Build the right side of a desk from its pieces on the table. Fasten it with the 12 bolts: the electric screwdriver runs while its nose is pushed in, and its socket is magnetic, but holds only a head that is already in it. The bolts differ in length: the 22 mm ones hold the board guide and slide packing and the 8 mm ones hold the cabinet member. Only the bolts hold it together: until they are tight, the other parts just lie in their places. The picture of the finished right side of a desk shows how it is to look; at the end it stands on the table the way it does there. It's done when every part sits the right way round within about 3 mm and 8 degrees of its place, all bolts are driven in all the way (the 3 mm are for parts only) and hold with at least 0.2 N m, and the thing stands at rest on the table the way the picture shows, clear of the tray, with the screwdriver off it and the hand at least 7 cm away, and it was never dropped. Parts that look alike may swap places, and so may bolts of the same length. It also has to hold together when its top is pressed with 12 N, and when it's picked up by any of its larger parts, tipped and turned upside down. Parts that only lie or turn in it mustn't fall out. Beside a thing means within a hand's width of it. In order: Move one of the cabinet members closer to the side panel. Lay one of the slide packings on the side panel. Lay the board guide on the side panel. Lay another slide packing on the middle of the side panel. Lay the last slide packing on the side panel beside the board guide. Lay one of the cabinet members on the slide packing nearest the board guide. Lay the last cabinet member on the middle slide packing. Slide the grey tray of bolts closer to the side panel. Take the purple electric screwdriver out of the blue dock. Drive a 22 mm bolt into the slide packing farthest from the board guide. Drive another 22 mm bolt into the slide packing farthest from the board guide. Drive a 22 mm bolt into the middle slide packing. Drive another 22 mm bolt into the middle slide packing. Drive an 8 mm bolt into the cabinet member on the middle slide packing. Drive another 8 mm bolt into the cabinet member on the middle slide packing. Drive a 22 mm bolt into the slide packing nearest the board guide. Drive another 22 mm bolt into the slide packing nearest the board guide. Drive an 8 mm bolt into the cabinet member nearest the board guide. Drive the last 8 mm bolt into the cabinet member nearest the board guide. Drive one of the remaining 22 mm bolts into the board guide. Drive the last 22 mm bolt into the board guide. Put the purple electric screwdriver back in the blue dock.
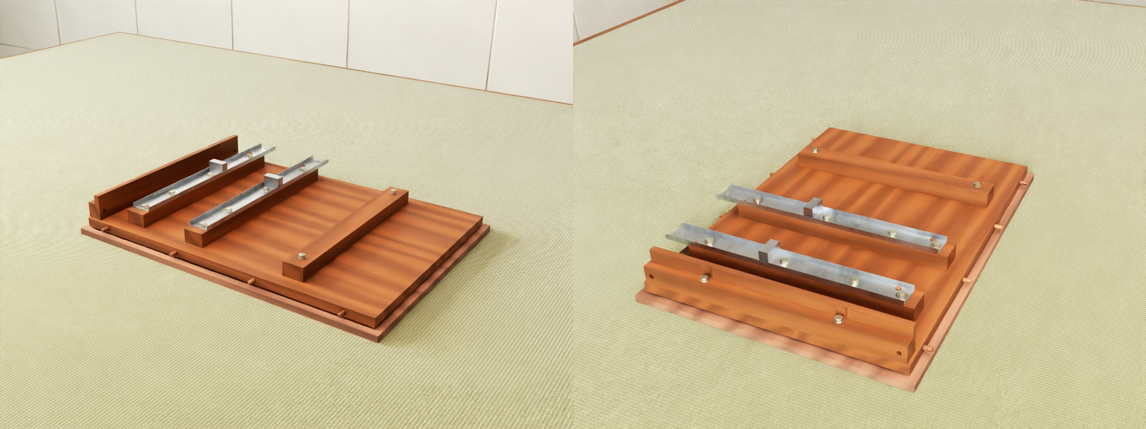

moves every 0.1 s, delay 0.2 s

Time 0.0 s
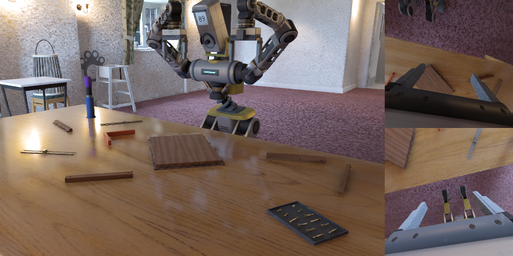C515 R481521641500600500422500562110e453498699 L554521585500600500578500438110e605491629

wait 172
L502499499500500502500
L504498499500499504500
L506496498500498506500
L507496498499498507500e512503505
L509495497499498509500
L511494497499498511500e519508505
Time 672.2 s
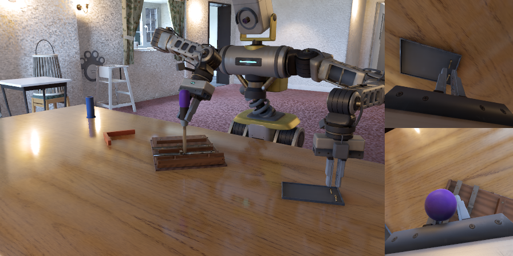C515 R494561503460585465434500575029e474500579 L592591444500600500598500480011e641535497

hold
hold
hold
hold
hold
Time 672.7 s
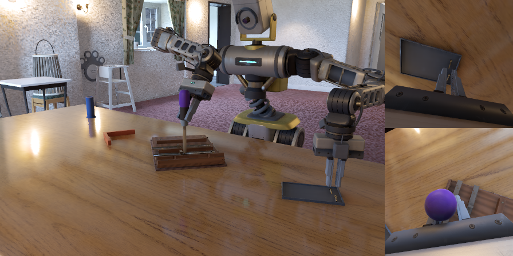C515 R494561503460585465434500575029e474500579 L592591444500600500598500480011e642535497

hold
hold
L500501501
L501503503500502500500
L502505505500503500500
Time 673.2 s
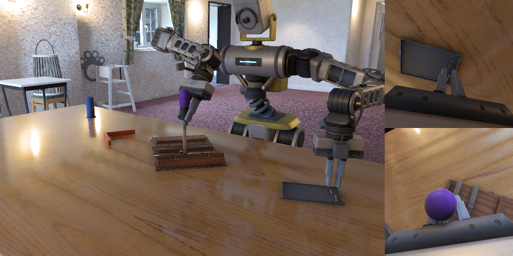C515 R494561503460585465434500575029e474500579 L592591444500600500598500480011e642535497

L502506505500503500500
L501506505
L501506503500502500500
L500505501
L500505499
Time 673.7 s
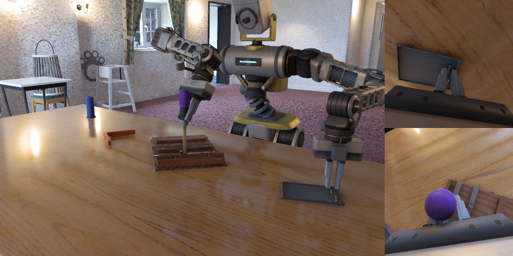C515 R494561503460585465434500575029e474500579 L593593447500600499597500475011e644535498

L500505499
L499504500
L499503500
L500503500
L500503500
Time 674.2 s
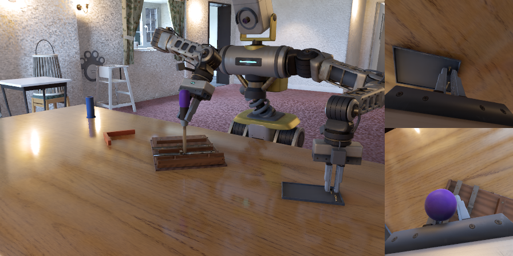C515 R494561503460585465434500575029e474500579 L592596447500600499597500475011e643536498

L500503500
L500503500
hold
hold
hold
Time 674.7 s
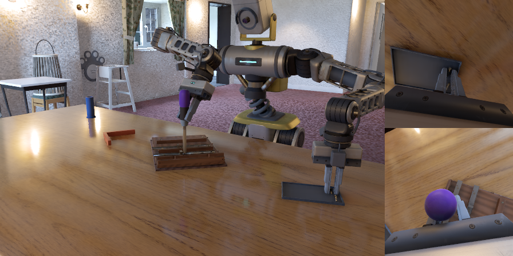C515 R494561503460585465434500575029e474500579 L593597447500600499597500475011e643536498

hold
hold
hold
hold
hold
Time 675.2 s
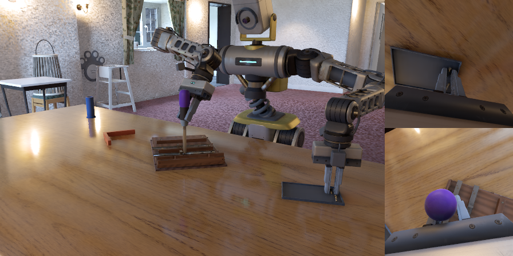C515 R494561503460585465434500575029e474500579 L593597447500600499597500475011e643536498

L500502500500500500489
R501504501
hold
R501505501
hold
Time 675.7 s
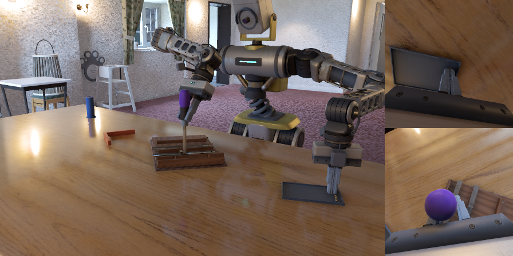C515 R494561503460584464434500575029e474500579 L593597447500600499597500475001e644536498

hold
R500504501 L499500500
R500505501 L499497500
L498492501501499501500
R500505501 L496487503502497502500
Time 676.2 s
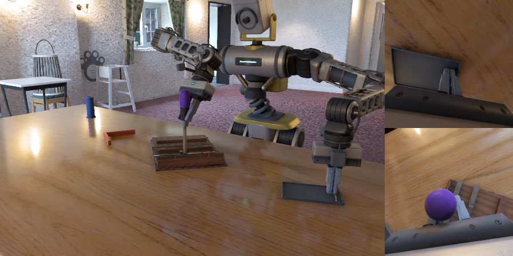C515 R494561503460584464434501575029e473500579 L593596447500600499597500475002e643536498

L491486509505495504500
L484486518509491508500
L476488526512487512500
L469491533516484515500
L464493537519482516500
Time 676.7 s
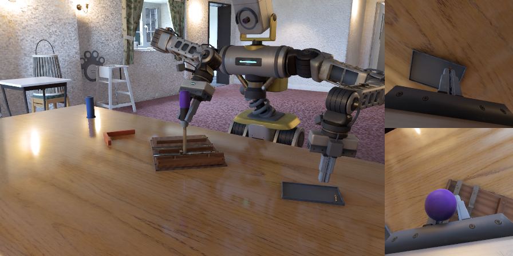C515 R494561503460585464434501575029e473500579 L585589454487599511598514489002e645535498

L463492539522481515500e506503504
L464491541523482514500
L465491541524483514500
R499505500 L465493541525485513500
L464493540525486512500
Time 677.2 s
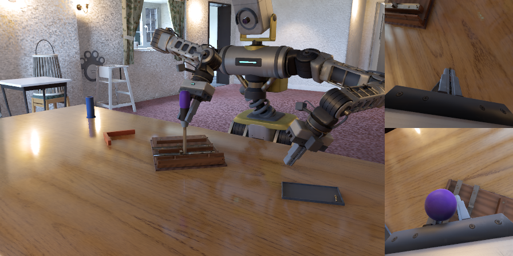C515 R494561503460585464434501575029e473500579 L566585476453580537587536533002e648538501

L463494540526487511500
L464494539527489510500
L464494537527490509500e494516502
L465494536527492508500
R500505501 L467493535526494508500
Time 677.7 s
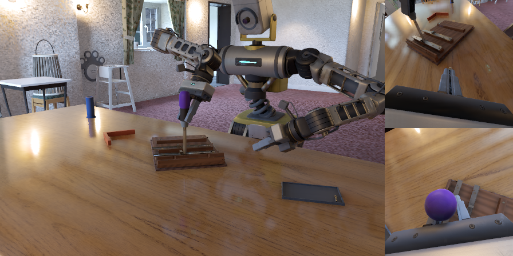C515 R494562503461585465434501575029e473501579 L546581497430545555569526567002e647545503

L470492533524495507500
L475492529521496505500
L481492522515497504500
L488494513510498503500e495516507
L494496506
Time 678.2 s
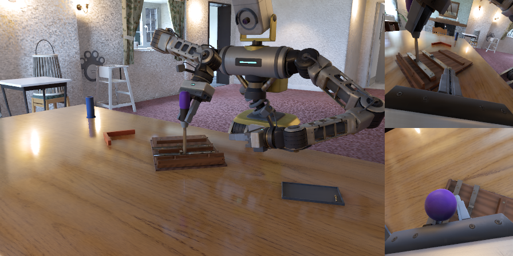C515 R494562503460585464434501575029e473501579 L531577514421512560561503579002e641557505

Le498507504
R500504502 L499499499500500500500
L500501500
R500504501
hold
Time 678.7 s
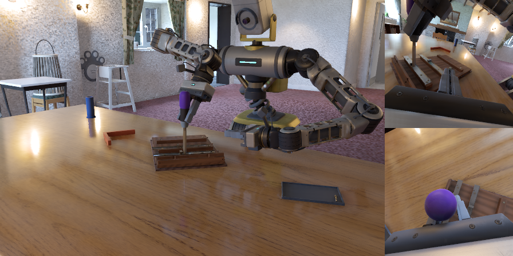C515 R494562503460584464434501575029e473501579 L530575516421509560560500580002e640560507

R500505500
hold
hold
hold
R500505501
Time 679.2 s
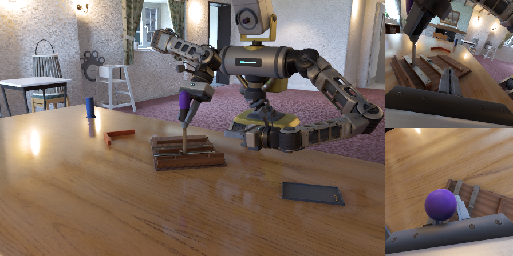C515 R494562503460585464434500575029e473501579 L530575516421509560560500580002e640560507

hold
hold
hold
hold
hold
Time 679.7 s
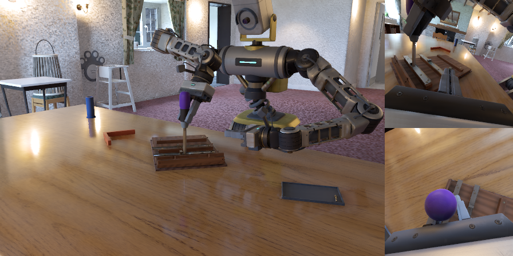C515 R494562503460585464434501575029e473501579 L530575516421509560560500580002e640560507

hold
hold
hold
hold
hold
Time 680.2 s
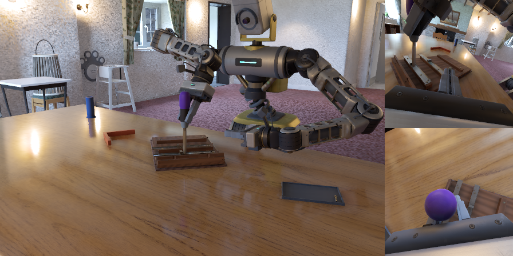C515 R494562503460585464434501575029e473501579 L530575516421509560560500580002e640560507

hold
hold
hold
hold
hold
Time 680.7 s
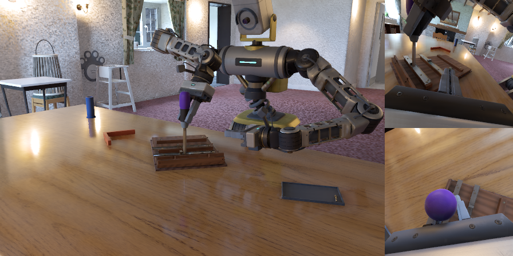C515 R494562503460585464434501575029e473501579 L530575516421509560560500580002e640560507

hold
hold
hold
hold
hold
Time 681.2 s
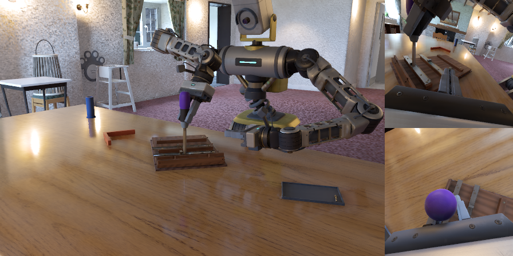C515 R494562503460585464434501575029e473501579 L530575516421509560560500580002e640560507

hold
hold
hold
hold
hold
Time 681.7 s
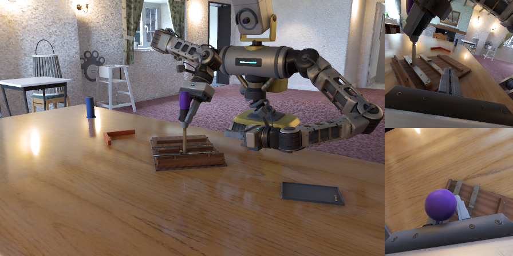C515 R494562503460585464434501575029e473501579 L530575516421509560560500580002e640560507

hold
hold
hold
hold
hold
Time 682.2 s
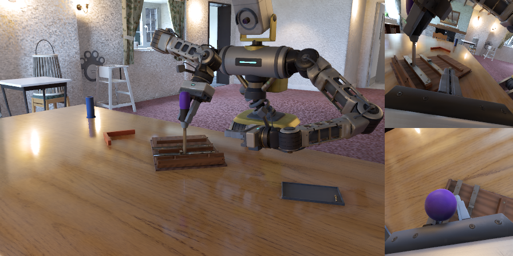C515 R494562503460585464434501575029e473501579 L530575516421509560560500580002e640560507

hold
hold
hold
hold
hold
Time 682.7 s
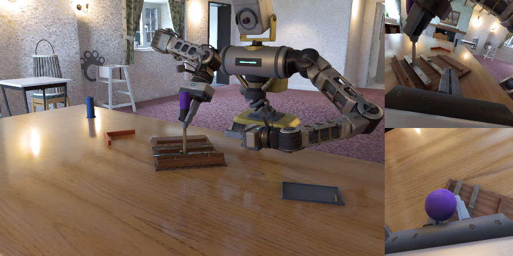C515 R494562503460585464434501575029e473501579 L530575516421509560560500580002e640560507

hold
hold
R500503501
R501489500
R501473499e504485503
